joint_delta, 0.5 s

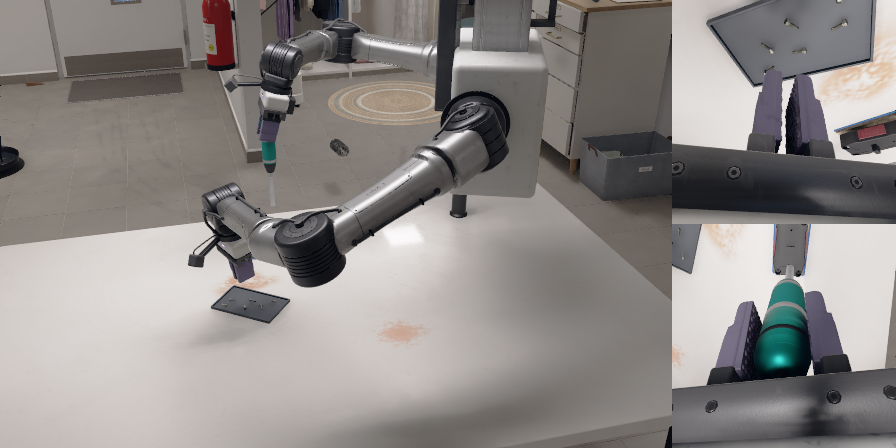R joints 93 26 -84 107 81 -89 -120, 508 -38 315, 24 10 -97, 36 -93 0, 32. L joints 66 45 -81 97 82 -83 -85, 507 224 97, -12 -11 -99, 70 -71 0, 8. Torso joints 328. Base. Camera 62 1578 948, 16 -87 -46, -99 -17 -2

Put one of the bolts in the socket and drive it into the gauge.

R500500501500501500500468 L489396457355484491114501 B500500500
